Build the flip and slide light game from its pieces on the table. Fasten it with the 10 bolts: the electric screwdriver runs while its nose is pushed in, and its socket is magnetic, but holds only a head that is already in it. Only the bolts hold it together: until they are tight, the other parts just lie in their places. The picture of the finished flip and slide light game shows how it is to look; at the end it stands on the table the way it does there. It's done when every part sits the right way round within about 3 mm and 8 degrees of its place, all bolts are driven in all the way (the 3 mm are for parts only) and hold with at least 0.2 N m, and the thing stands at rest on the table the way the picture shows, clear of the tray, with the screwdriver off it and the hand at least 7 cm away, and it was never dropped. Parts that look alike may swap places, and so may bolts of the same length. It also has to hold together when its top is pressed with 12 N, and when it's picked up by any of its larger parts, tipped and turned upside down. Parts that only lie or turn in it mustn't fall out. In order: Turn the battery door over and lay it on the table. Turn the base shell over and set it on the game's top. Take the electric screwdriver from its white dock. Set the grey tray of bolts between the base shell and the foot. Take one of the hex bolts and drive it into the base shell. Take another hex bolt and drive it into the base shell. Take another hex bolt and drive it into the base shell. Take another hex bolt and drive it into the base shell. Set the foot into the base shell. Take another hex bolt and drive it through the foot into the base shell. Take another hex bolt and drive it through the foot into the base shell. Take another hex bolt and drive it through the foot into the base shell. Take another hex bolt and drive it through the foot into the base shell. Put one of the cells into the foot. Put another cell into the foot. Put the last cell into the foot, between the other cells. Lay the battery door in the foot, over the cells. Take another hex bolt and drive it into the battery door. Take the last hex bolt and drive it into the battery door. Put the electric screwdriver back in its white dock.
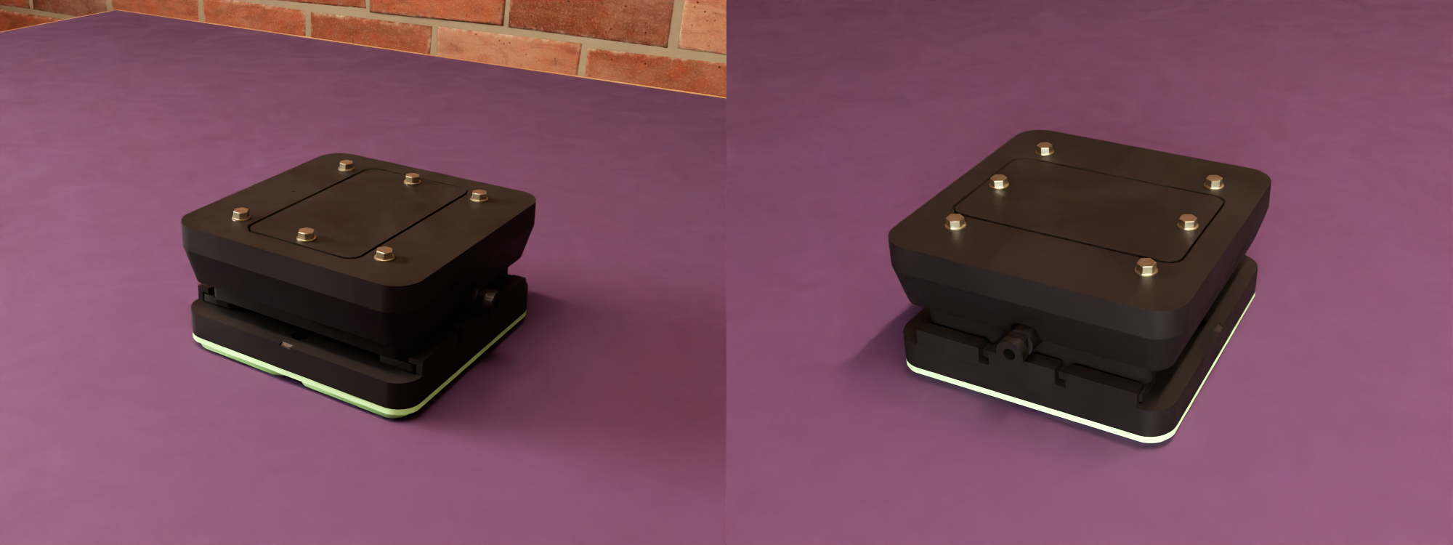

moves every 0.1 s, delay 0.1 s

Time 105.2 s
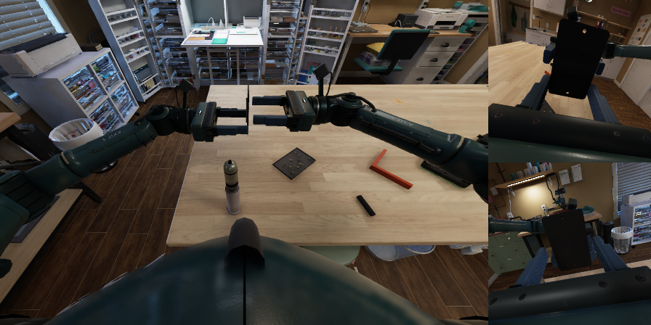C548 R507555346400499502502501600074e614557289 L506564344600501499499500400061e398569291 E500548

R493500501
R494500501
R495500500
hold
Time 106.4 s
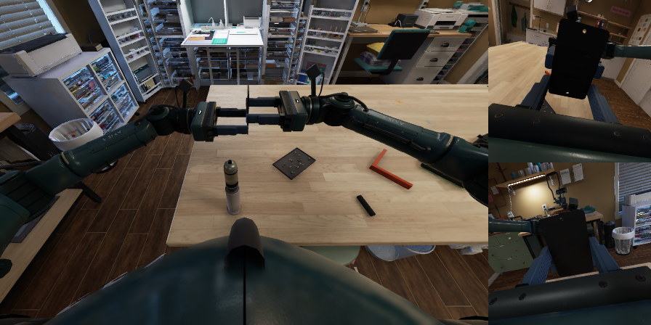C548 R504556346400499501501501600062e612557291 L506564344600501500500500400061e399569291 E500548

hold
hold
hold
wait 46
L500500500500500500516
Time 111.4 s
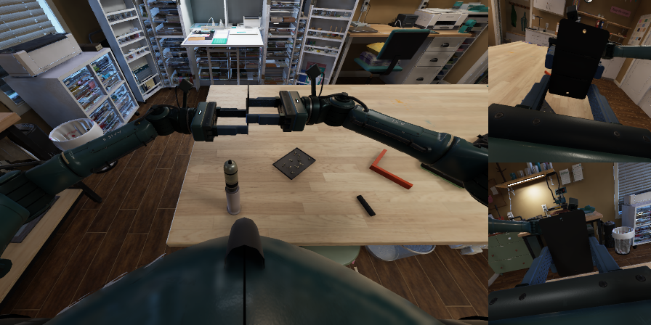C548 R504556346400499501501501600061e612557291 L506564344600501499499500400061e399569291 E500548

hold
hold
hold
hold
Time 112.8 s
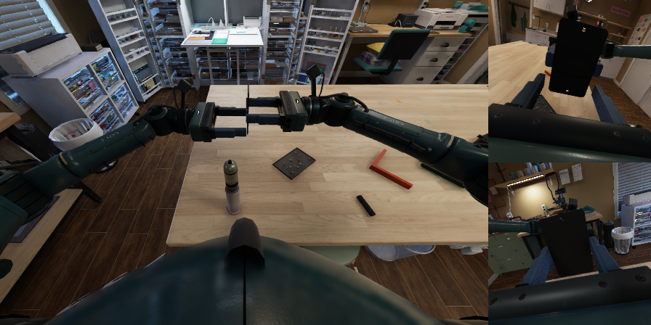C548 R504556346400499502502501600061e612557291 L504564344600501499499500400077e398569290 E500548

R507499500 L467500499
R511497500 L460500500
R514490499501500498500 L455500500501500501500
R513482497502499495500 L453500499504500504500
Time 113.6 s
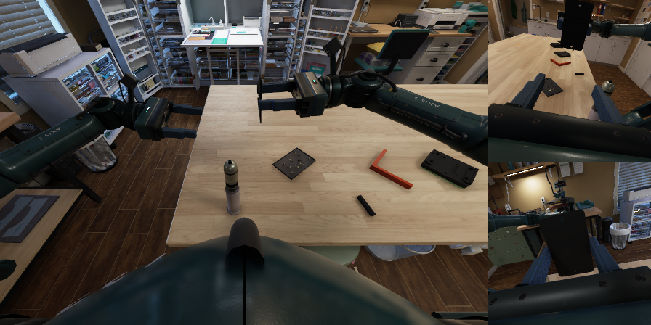C548 R510544344400509501501497600061e617547288 L473564342599515500498511401077e383561277 E500548

R497453486506498487500 L465498484523509531500
R498462483506498484500 L464499484522512532500
R499477479508497479500 L464499483520515532500
R500493476510495473500e492456496 L464498483518516531500
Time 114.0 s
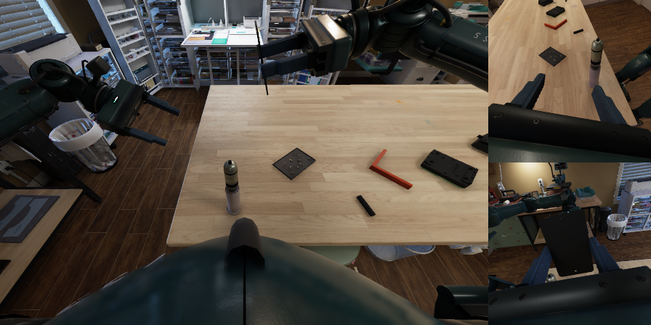C548 R509525338404528501498489599061e617529288 L458564336583555499475537410077e377549272 E500548

R500508471512493468500 L462497484517518532500
R500516467512491465500 L461496485514520532500
R501521465511489462500 L460495485512523532500e501483504
R502522466510488463500 L462495485509523531500
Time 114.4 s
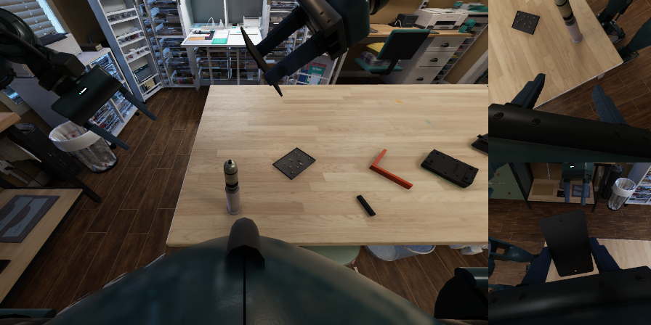C548 R509526326425566500481478596061e613511287 L442563329550587500437537431077e376542271 E500548

R503526469508489467500 L464494486506522529500
R503531473506490472500e472475503 L469494487504519525500
R502539479503492478500 L478495490502515519500e500490500
R501546485502493483500 L486497493500510512500
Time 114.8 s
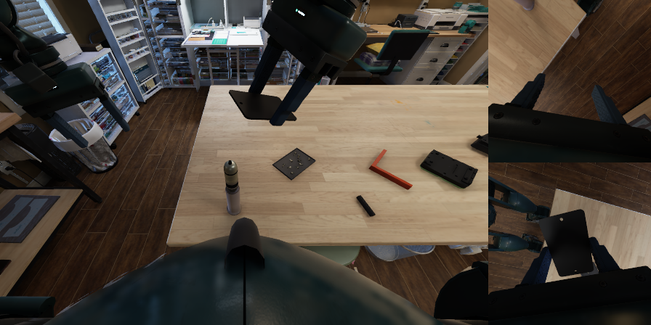C548 R509538313464593501456482588061e601498289 L426561323511599501410511458077e376537272 E500548

R500552490501494487500 L494499497500505506500e500490498
R500553493501495490500
R499552492500496490500
R498549491500496491500e476505515
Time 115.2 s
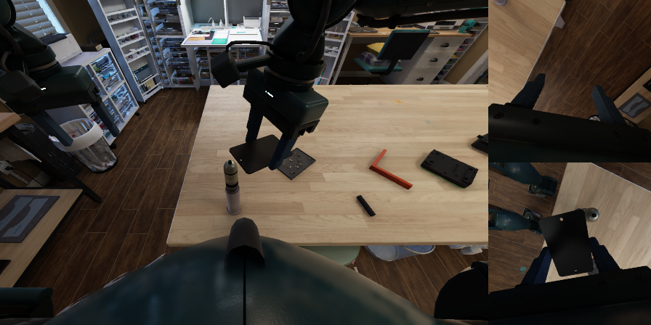C548 R509559308484599501446491584061e593497294 L422560322500600502406501466077e376534271 E500548

R499545491501497491500
R501537493501497493500
R502526495500498496500 L500500500
R501515498500499498500
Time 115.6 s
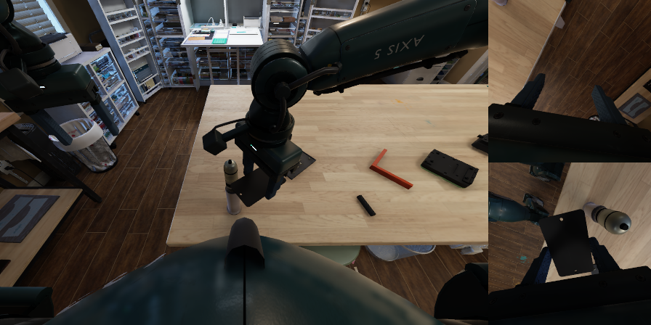C548 R509578304497600501441498581061e584500300 L423560322500600501406501466077e376534272 E500548

R500506500
hold
hold
hold
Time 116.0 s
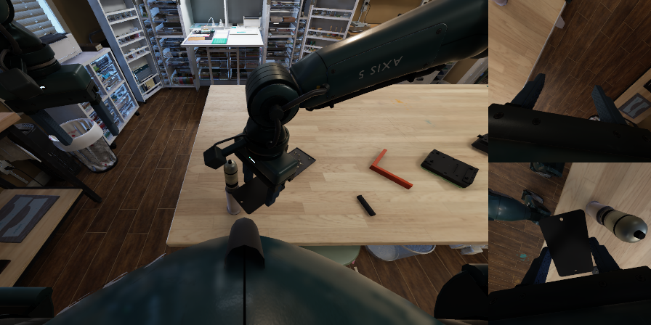C548 R509582304499600501440499580061e582501301 L423560322500600501406501466077e376534271 E500548

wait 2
B497496500
B491490500
B484482501
R501500499500500500500 L501498499500500501500 B479476501
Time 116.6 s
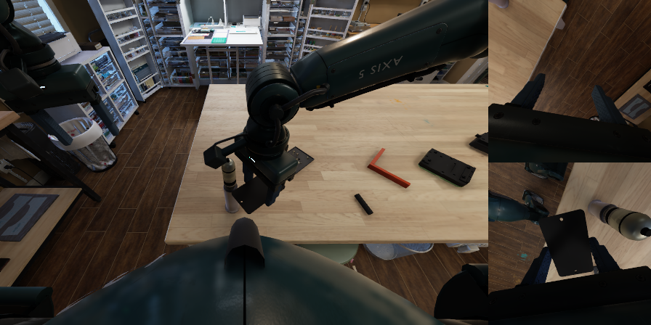C548 R509582303499600501440499580061e582501302 L423560322501600501406501466077e375534272 E500548

R501500499 B474470502
L501500500 B471467502
B470465502
B470465501
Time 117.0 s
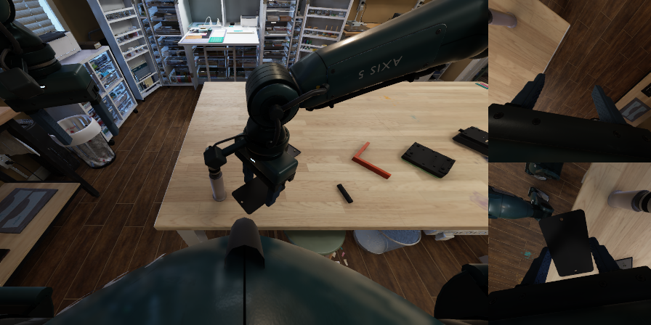C548 R509582303499600500440499580061e580501303 L423560322500600501406500466077e374534273 E500548

B472468501
B475472501
B479476502
B484482501
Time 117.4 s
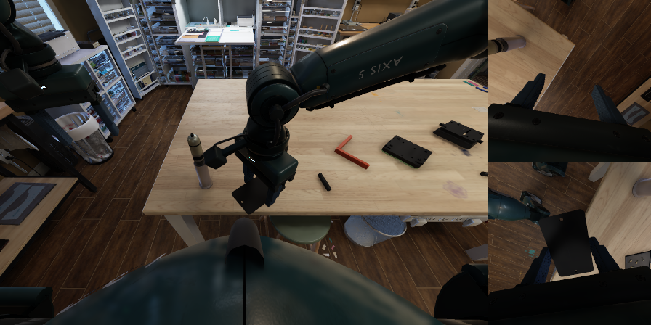C548 R509582304499600501440499580061e581501303 L423560322500600501406500466077e375534273 E500548

B491490501
hold
B500498500
B501496499
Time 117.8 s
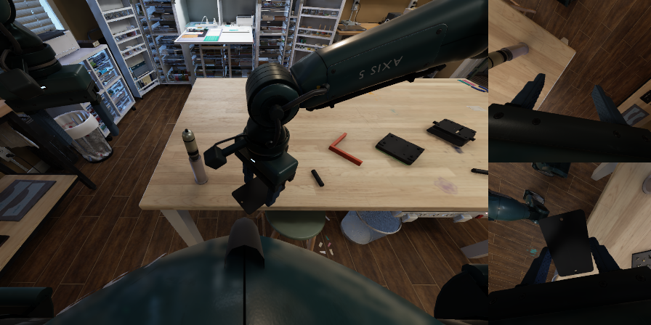C548 R509582304499600501440499580061e582501301 L423560322500600501406500466077e376534272 E500548

B500493500
B500491500
B500489500
B500486500
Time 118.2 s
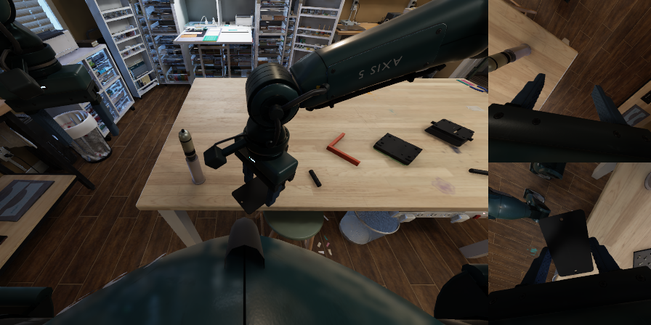C548 R509582304499600501440499580061e582501301 L423560322500600501406500466077e375534272 E500548

B500483500
B500481500
B500479500
B499477500
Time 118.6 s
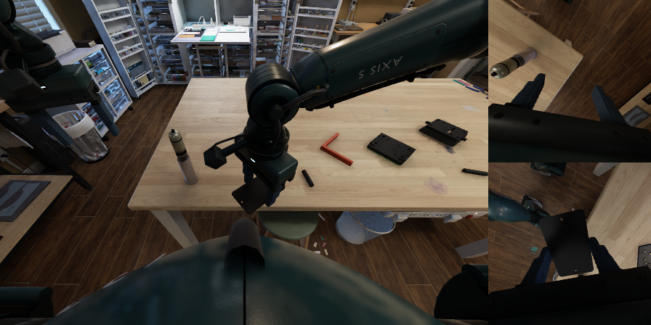C548 R509582304499600501440499580061e581501301 L423560322500600501406500466077e375534272 E500548

B500475499
B500473499
B500472500
B500470500
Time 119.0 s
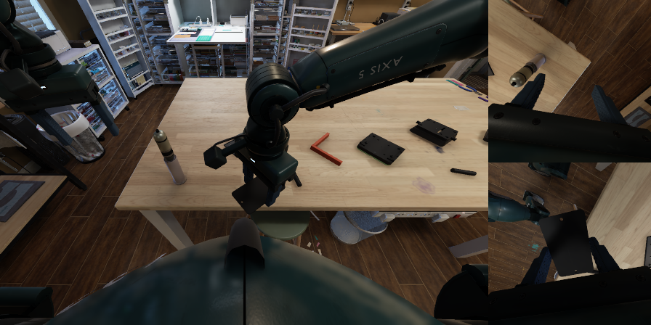C548 R509582303499600501440499580061e581501301 L423560322500600501406500466077e374534272 E500548

B500468500
B500466500
B500465500
B500464499
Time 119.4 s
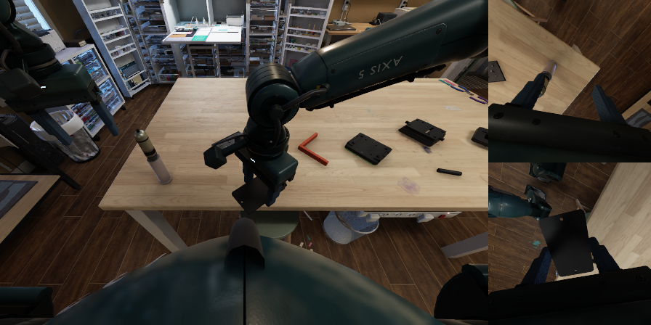C548 R509582303499600501440499580061e580501301 L423560322500600501406500466077e374534272 E500548

B500462499
B500461500
R500500500 B500461500
B500460499
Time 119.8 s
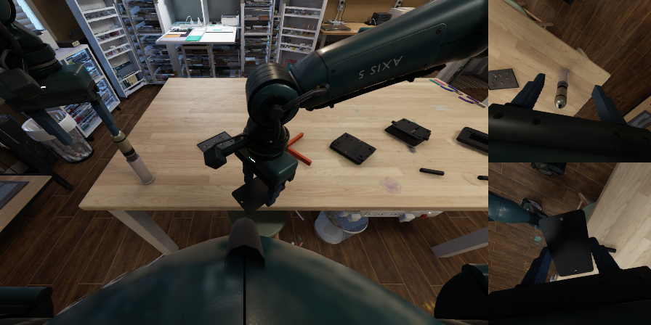C548 R509582303499600501440499580061e580501301 L422560322500600501406500466077e374534272 E500548

B500459499
B500458500
B500458500
B500458500
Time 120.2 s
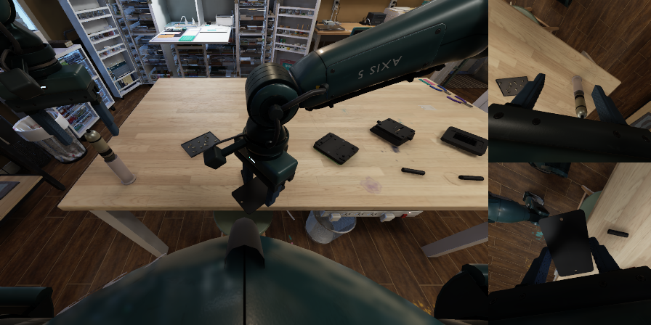C548 R509582304499600501440499580061e580501301 L422560322500600501406500466077e374534272 E500548

B500457499
B500458499
B500458499
B500458500
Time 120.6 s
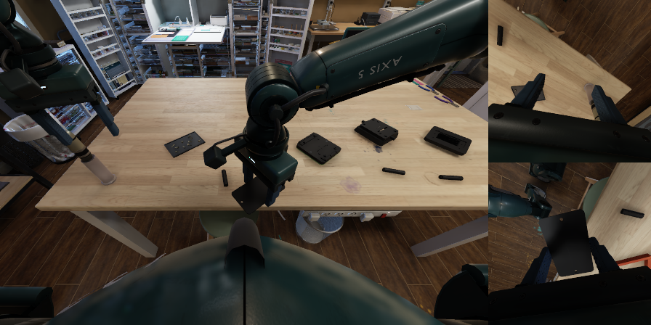C548 R509582304499600501440499580061e580501301 L422560322500600501406500466077e374534272 E500548

B500458500
B500459500
B500460500
B500461500
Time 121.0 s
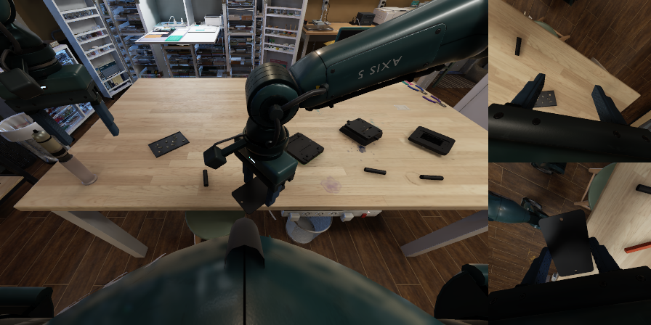C548 R509582304499600501440499580061e580501301 L423560322500600501406500466077e374534272 E500548

B500463499
B500464499
B500465500
B500466500
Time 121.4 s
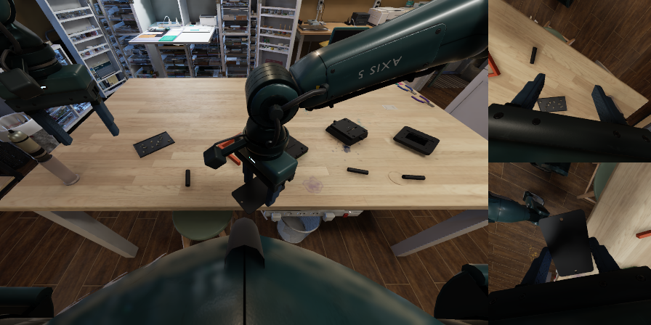C548 R509582304499600501440499580061e580501301 L423560322500600501406500466077e374534272 E500548

B500468500
B500470499
B500472500
B500473500
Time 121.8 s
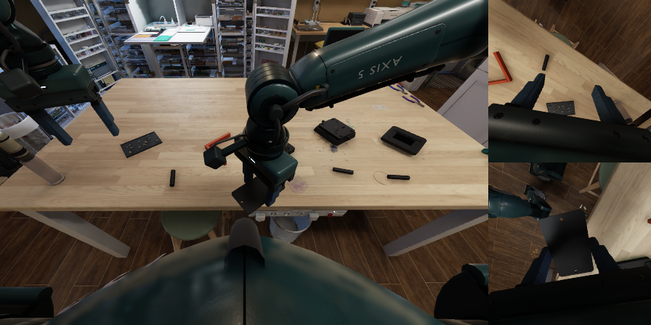C548 R509582304499600501440499580061e580501301 L422560322500600501406500466077e374534272 E500548

B500475500
B500477499
B500479499
B500481500
